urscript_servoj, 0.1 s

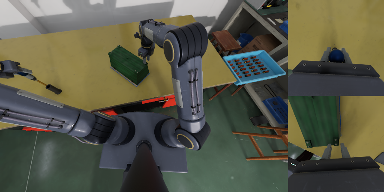R joints -42 55 -27 70 4 67 148, 535 13 932, 0 0 -100, 80 -60 0, 30. L joints 69 21 8 67 8 56 -50, 341 714 1004, 41 16 -90, 34 -94 -1, 35. Torso joints 479. Base. Camera 31 6 1468, 39 2 -92, 5 -100 0
servoj([-0.7301, 0.9553, -0.4775, 1.2178, 0.0690, 1.1717, 2.5891]) # right
rq_move(185) # right
servoj([1.2026, 0.3643, 0.1320, 1.1692, 0.1392, 0.9781, -0.8659]) # left
rq_move(173) # left
set_torso([0.479])
set_base([0.000, 0.000, 0.0000])

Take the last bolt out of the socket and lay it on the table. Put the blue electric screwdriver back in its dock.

servoj([1.2112, 0.3755, 0.1327, 1.2052, 0.1485, 0.9337, -0.8840]) # left
rq_move(255) # left
